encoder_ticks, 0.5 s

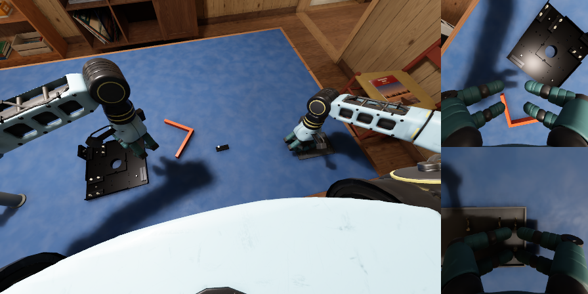R joints 26 78 -56 108 75 -77 -59, 328 -377 759, -20 1 -98, 3 100 1, 6, tips 19 -11 109, 19 11 109, -19 9 107, -19 -10 108. L joints 75 46 -82 117 84 -103 -69, 377 174 909, -14 15 -98, 76 65 0, 26, tips 19 21 109, 19 -21 109, -19 -21 109, -19 21 109. Torso joints 682. Base. Camera 112 -14 1361, 43 -10 -90, -22 -97 0
2346,2930,1414,3277,2907,1178,1374,6,19,-11,109,19,11,109,-19,9,107,-19,-10,108,2906,2576,1110,3377,3005,879,1263,26,19,21,109,19,-21,109,-19,-21,109,-19,21,109,682,0,0,2048

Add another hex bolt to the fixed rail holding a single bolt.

2347,2924,1412,3273,2905,1175,1373,0,19,-5,109,19,5,109,-19,6,109,-19,-6,109,2906,2575,1110,3376,3005,878,1263,26,19,21,109,19,-21,109,-19,-21,109,-19,21,109,682,0,0,2048
